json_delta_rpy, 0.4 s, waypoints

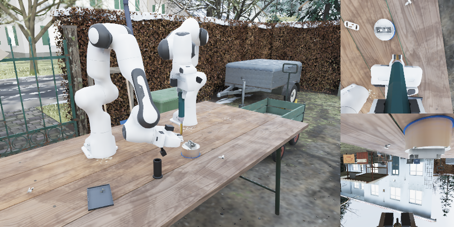R 441 -136 908, 37 90 -23, -93 38 0, 9. L 445 -124 1122, 0 -1 -100, 94 -33 0, 28. Camera 1232 -954 1387, -69 66 -30, 69 72 0

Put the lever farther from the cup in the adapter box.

{"right": {"position": {"x": -8.0, "y": -121.5, "z": 33.7}, "rotation": {"roll": 3.1, "pitch": 22.9, "yaw": -7.3}, "grip": 0.22}, "left": {"position": {"x": 8.7, "y": 93.5, "z": -36.9}, "grip": 0.00}}
